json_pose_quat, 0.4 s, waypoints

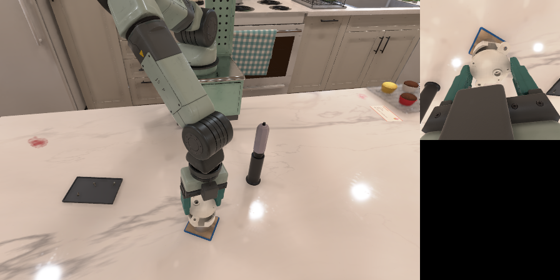R 491 -91 97, -5 -4 -100, 16 -99 3, 70. Camera 847 -150 596, -76 16 -63, 19 98 2
{"arm": {"position": [0.491, -0.091, 0.097], "rotation": [0.019, 0.996, 0.082, -0.026], "gripper": 0.070}}

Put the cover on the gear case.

{"arm": {"position": [0.490, -0.092, 0.088], "gripper": 0.050}}
